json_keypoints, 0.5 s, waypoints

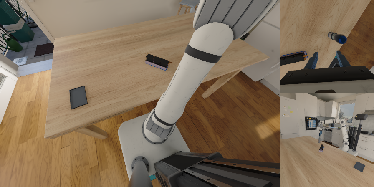R 359 -412 985, -3 -10 -99, -82 -57 8, 58. Base. Camera -13 126 1305, 48 -18 -86, -35 -94 0
{"arm": {"points": [362.9, -400.2, 1104.8, 390.4, -389.7, 982.2, 327.1, -434.1, 988.8]}, "base": [0.0, 0.0, 0.000]}

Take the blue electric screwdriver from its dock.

{"arm": {"points": [350.1, -449.8, 1129.9, 385.9, -451.2, 1009.0, 308.6, -456.7, 1011.0]}}
